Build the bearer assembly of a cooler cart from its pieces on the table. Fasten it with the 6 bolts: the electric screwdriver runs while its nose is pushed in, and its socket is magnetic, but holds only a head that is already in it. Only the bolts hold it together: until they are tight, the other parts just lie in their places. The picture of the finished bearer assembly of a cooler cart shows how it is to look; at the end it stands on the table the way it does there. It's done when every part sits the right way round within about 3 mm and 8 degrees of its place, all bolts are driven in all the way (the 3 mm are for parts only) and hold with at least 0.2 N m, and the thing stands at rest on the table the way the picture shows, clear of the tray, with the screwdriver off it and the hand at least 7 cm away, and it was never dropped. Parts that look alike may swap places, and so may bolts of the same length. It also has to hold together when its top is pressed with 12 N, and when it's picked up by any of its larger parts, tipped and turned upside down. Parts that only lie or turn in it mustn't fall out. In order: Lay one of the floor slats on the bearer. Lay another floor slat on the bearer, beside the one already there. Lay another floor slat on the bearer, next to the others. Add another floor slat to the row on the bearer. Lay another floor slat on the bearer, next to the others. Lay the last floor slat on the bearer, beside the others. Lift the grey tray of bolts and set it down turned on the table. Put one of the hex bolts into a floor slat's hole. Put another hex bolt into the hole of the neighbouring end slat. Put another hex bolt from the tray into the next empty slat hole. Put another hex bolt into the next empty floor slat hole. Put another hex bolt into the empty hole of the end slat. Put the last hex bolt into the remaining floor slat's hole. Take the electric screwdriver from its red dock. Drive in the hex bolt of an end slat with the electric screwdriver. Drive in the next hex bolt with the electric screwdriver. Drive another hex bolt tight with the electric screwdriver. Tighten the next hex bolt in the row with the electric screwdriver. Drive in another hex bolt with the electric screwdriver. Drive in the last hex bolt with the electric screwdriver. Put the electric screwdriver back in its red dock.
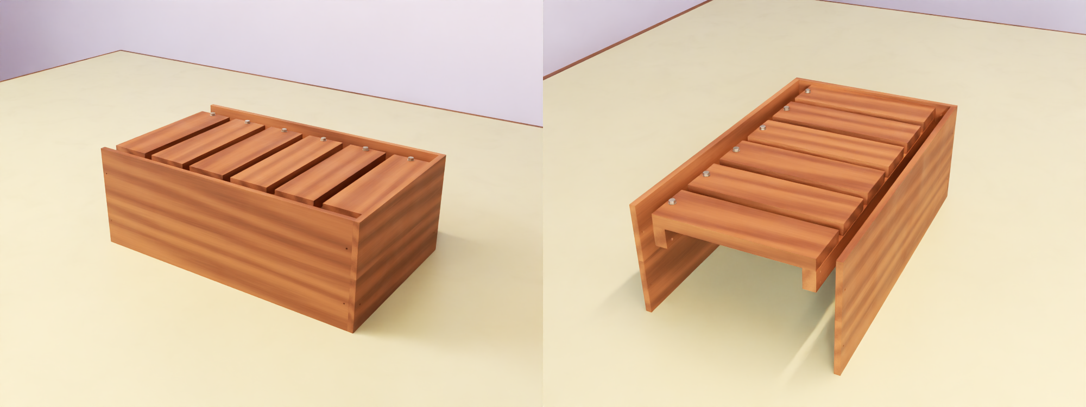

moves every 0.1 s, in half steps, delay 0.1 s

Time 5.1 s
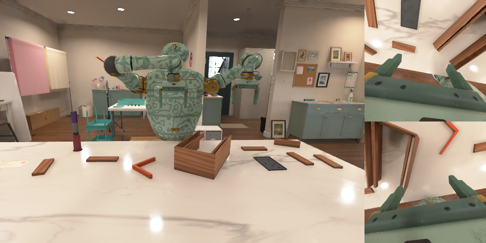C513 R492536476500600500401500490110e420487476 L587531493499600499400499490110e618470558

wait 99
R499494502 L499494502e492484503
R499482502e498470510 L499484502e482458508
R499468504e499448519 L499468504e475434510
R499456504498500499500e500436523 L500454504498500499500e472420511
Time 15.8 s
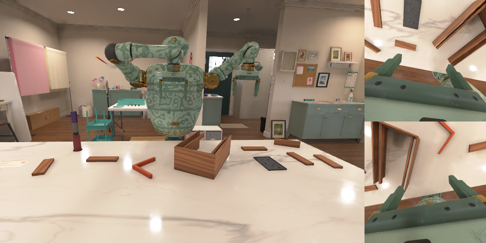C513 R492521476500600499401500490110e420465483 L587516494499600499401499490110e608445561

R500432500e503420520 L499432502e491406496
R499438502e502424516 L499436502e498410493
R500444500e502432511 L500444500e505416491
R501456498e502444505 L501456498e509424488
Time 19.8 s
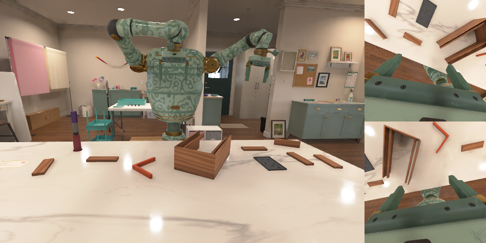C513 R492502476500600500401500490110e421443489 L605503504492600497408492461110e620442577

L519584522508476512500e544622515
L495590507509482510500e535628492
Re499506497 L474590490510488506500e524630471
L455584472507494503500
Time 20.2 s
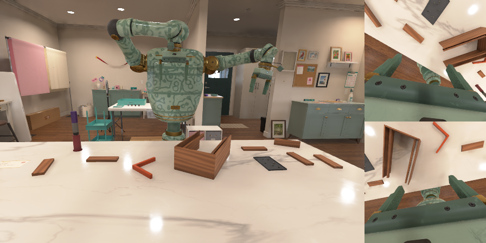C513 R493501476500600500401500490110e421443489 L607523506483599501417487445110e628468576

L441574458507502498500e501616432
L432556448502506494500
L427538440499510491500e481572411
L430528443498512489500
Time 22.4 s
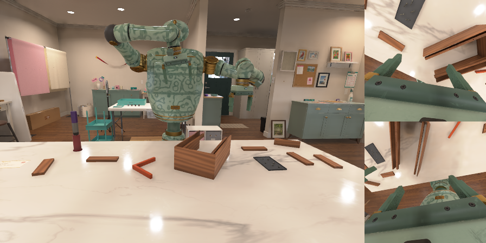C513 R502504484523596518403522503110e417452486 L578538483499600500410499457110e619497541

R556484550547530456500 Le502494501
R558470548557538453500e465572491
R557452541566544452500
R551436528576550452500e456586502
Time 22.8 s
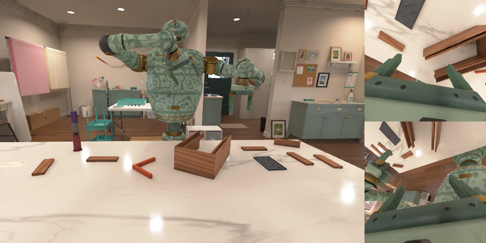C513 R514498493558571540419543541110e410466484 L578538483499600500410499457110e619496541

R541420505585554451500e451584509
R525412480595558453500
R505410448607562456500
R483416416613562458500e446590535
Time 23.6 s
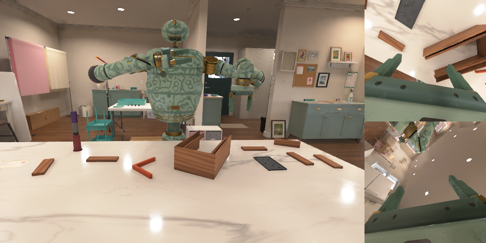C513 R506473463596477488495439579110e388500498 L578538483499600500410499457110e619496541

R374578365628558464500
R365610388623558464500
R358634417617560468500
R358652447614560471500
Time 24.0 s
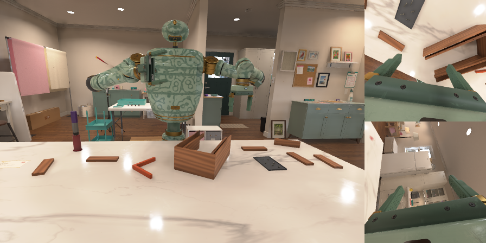C513 R478495439574493433492400502110e377511513 L578538483499600500410499457110e619496541

R360660480606558475500
R365660510598558480500e461510567
R372654538591556486500e467506564
R383638560581554491500
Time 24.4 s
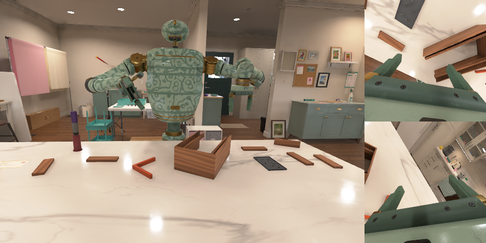C513 R450528440545539420465425444110e368513528 L578538483499600500410499457110e619496541

R393620572572550496500e472488549
R404602581564546501500e477490543
R418584584556540505500e480488535
R430564580549534506500e483486528
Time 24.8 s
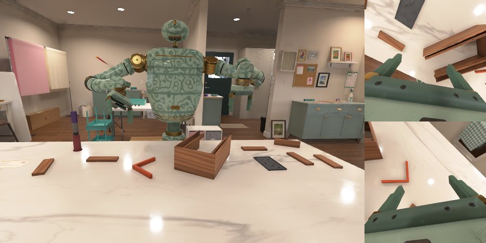C513 R429550456521574436442456431110e362510537 L578538483499600500410499457110e619496541

R440550573542530508500
R450538562533524509500e491488518
R461526551525518508500
R474516539518512505500e496496511
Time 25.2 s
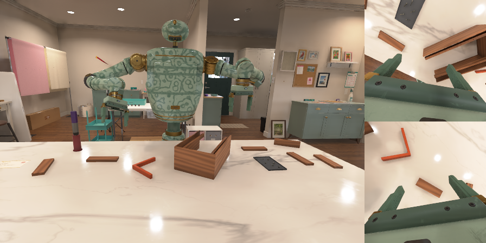C513 R418559470506589454431471434110e360506542 L578538483499600500410499457110e619496541

R484510526511508504500
R492504510506504502500
hold
hold
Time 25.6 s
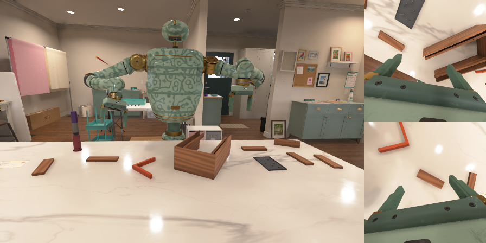C513 R417560473504590458430472435110e359506543 L578538483499600500410499457110e619496541

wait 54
R500500500
R500504494503502499500
R499510485507506498466
R498518471511510498500
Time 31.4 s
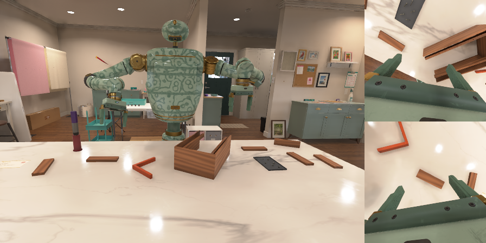C513 R417561471504591460428474435109e361508541 L578538483499600500410499457110e619496541

R500526457514514497500
R498534444519520496500
R499540431526524495500
R500542427527526496500
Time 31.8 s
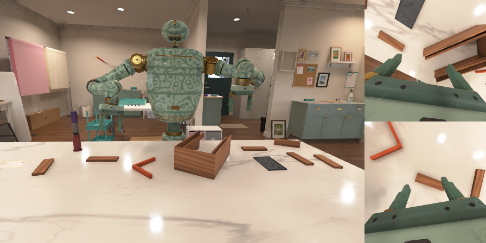C513 R416568459502596473419486443076e370518530 L578538483499600500410499457110e619496541

R500542427525526497500
R498542428524526499500
R498540433523524500500
R499534446519520501500
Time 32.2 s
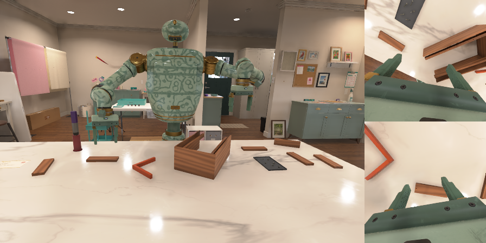C513 R416577444501600492410497457076e386522514 L578538483499600500410499457110e619496541

R499530459512516502500
R497522473507512503500
R499514487504506501500
R498506495
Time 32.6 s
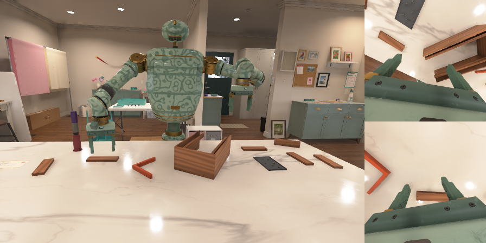C513 R416582437499600500406500465076e395522506 L578538483499600500410499457110e619496541

hold
hold
R498500499500502500500
R500500500
hold
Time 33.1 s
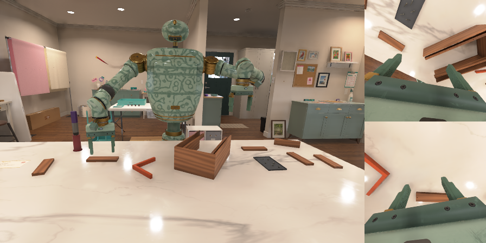C513 R416583437499600500406499466076e396522506 L578538483499600500410499457110e619496541

B500498500
B499492500
B498483500
B497474500
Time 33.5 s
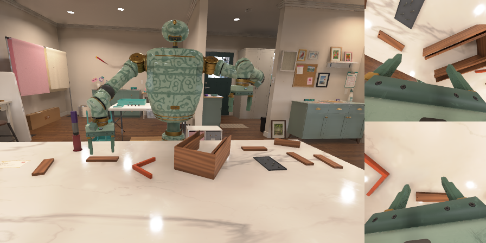C513 R413582437499600500406499466076e392522506 L575539483499600500410499457110e616496541

B497465500
B496459501
B495453501
B495449501
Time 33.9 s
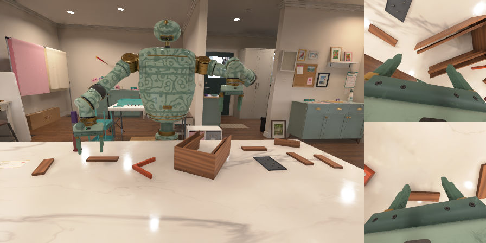C513 R399583437499600500406499466076e375522506 L561539483499600500410499456110e599496541

B495446500
B494445500
B494446501
B495448501
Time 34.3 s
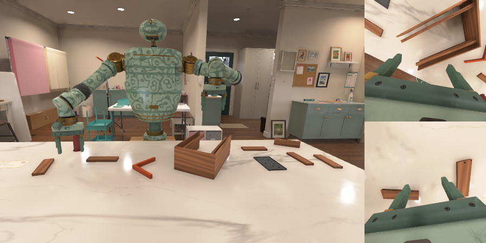C513 R376583437499600500406499466076e352522506 L537538483499600500410499456110e575496541

B496452500
B496457500
B496465500
B497473500
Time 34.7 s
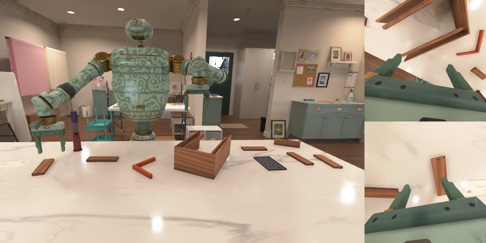C513 R356583436500600500406500466076e334522505 L518538483500600500410500456110e557496541

B498481500
B499490501
hold
hold
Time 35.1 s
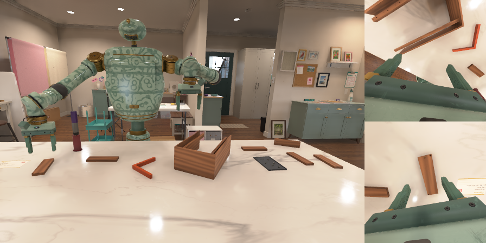C513 R349583436500600500406500465076e329522505 L511538483500600500410500456110e552496541

hold
hold
hold
hold
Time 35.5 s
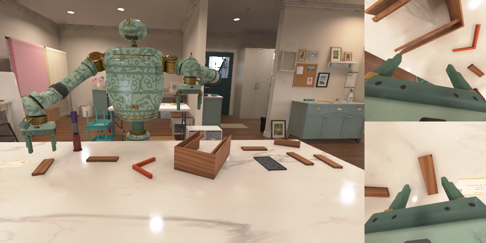C513 R350583437499600500406499465076e329522505 L511538483499600500410499456110e552496541

hold
hold
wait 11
R500500500
R499508497
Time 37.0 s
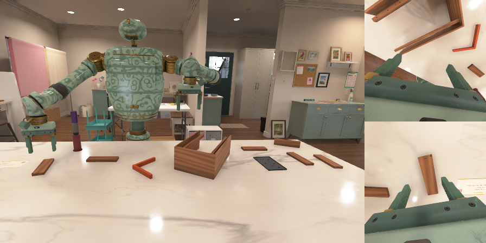C513 R350583437499600500406499465076e329522505 L512538483499600500410499456110e552496541

R496518494500500500494
R495532492
R494542489
R494548489
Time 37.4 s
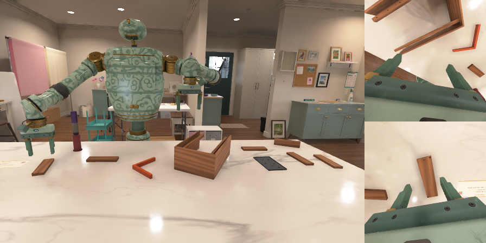C513 R349588435499600501406500465070e333523504 L512538483499600500410499456110e552496541

R494550489
R497546492
R500538496
R501528498
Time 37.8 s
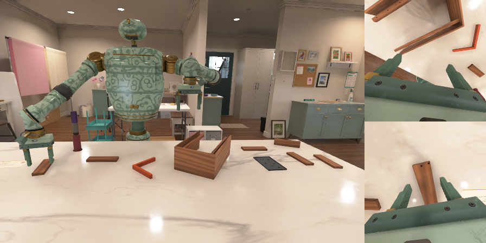C513 R348598433499600501406500465070e339523501 L512538483499600500410499456110e552496541

R500522500
R499514502
R499510502
hold
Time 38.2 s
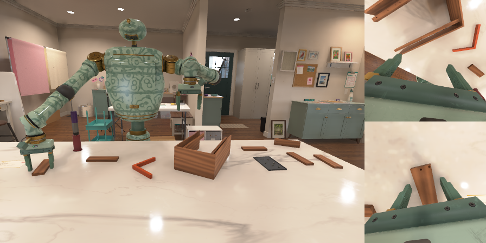C513 R348602433499600501406500465070e341523500 L512538483499600500410499456110e552496541

hold
R500498500498500499460
R500500500498500499460
R500500500500500500460
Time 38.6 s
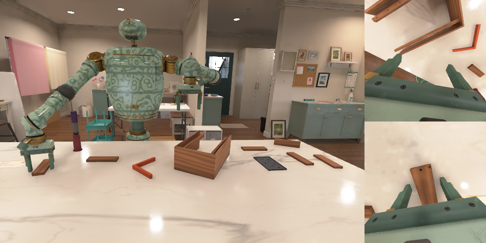C513 R348603433500600500406500465056e341524501 L512538483499600500410499456110e552496541

R500498500500500500460
R500498500500500500490
R499494502500500500490
R499486502500500500490
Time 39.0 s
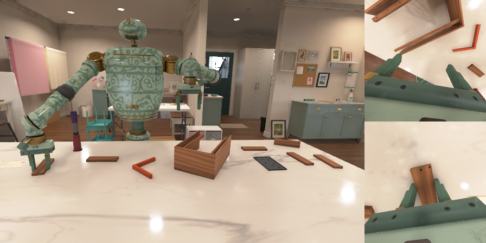C513 R348603433500600500406500465043e341523501 L512538483499600500410499456110e552496541

R499474502
R500462500
R500456500
R500454500
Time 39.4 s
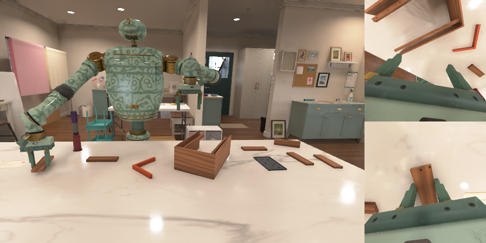C513 R348597433499600500406499465043e337523502 L512538483499600500410499456110e552496541

R499460502
R499470502
R500484500
hold
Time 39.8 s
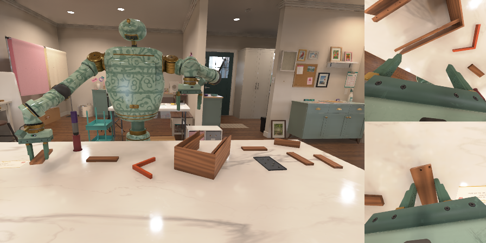C513 R348589433499600500406499465043e334522503 L512538483499600500410499456110e552496541

hold
hold
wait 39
R501494503 L496500500500496504500
R503488503501502498500 L489500500501492509460
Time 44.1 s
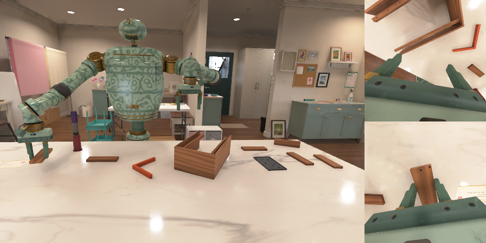C513 R348589433500600500406500465043e334522503 L511538483498600500411498455110e552496542

R512480509502510494500 L476500501500484517460
R524474516504520491500 L461500500499478525473
R539466526506532485500 L451502500502470533500
R553460534508542479500 L442502499505464543500
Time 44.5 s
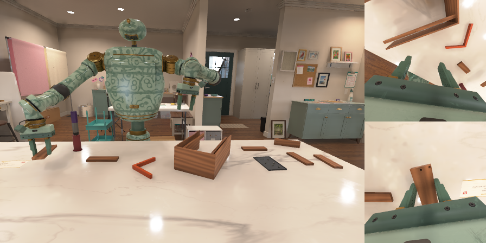C513 R355582437508600502402508484043e331523505 L502539482477597499423481438066e552498543

R564458540512552475500 L437500497507460548500
R573458543516558470500 L434498498509460549500
R576458547519560469500 L432498499515460549500
R578458547523560468500 L432496499517462550500
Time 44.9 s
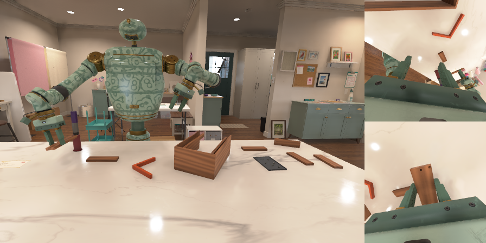C513 R368575445527596504406525521043e327525510 L490538482449586496450467420066e552502547

R578456547527558470500 L432496497521464551500e493536519
R578456547529556470500 L435496496523466552500
R580456548531554469500 L434496498527470553500
R578456547536554469500 L436494499527474551500
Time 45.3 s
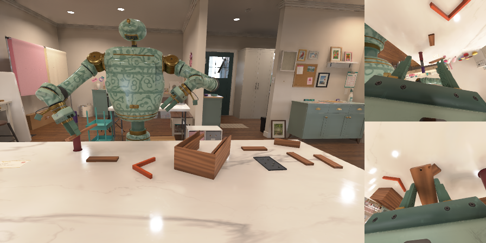C513 R384566454549587506430535563043e323527514 L476537481422563493484470406066e550509549

R579456546539552470500 L438494500530476550500
R581454546541550471500 L439492498534478552500
R580454548546546471500 L441494498536482552500
R578454547548544471500 L440494500536486552500
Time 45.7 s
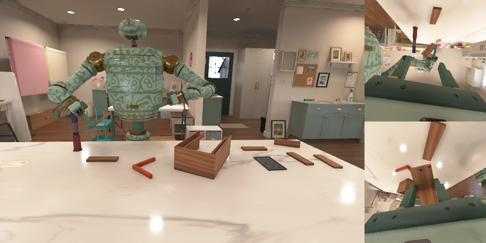C513 R401556464568573509465522591043e322529518 L464536480406532491507493400066e545519551

R576454547549542472500 L442492499536490552500
R576452547552540471500e515524521 L442490499537494553500e438572506
R574452546554536472500 L445490498538498551500e418584511
R573452545553532473500 L447492499537502549500e404584514
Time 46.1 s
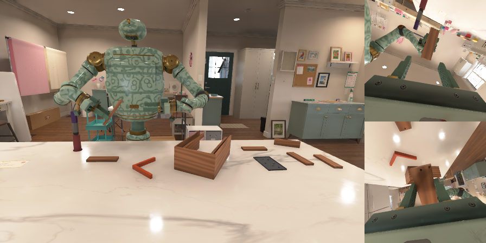C513 R417547474584554510495489599043e325533522 L452535479401496490508525403066e532534552

R566456540548526476500 L451494500532504545500e403572512
R555462534542520480500e488486493 L459494501526504538500e412554511
R540472524532514484500e462454470 L470496499519504529500e432536508
R524482516521510489500e460450470 L479496498514502520500
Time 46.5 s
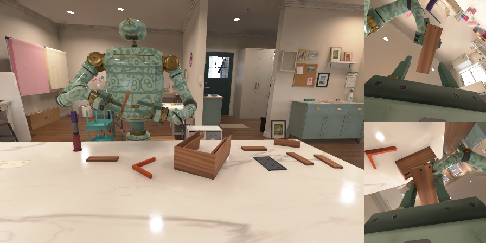C513 R429539481592538511507458591043e323531520 L444534479405470490495544410066e514546554

R510492508511506494500e477468482 L489498500507502509500e477512504
hold
L499500502500500500500
hold
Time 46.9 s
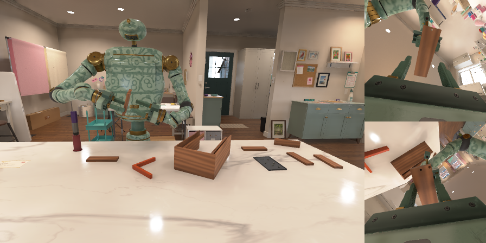C513 R431538482593535510508453588043e320527518 L442534479406466490493547412066e511547555

hold
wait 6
L494498500
L485496501e484506502
L474492501e470512506
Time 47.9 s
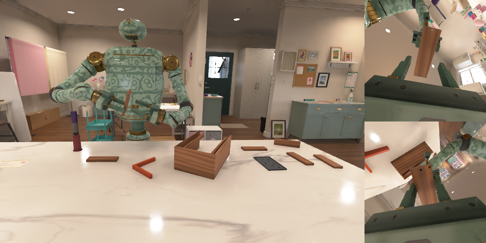C513 R431538482593535510508454588043e320527518 L441534478406466490493547412066e509548555

L468490500500498500500
L468490500
L472490500
L481492499
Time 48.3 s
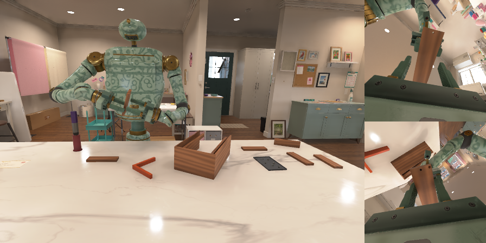C513 R430538482593535510508454588043e320527518 L434532478406466489493547412066e504550555

L488494498
L494498500
hold
hold
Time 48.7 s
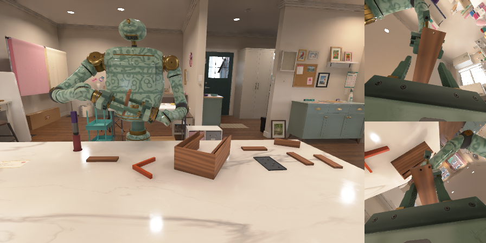C513 R430538482593535510508454588043e320527518 L432531478406466489493547412066e504550554

L501500503501500498460
L502500501501500498460
L500498500500500500460
L500498500499500502490
L499498502500500500490
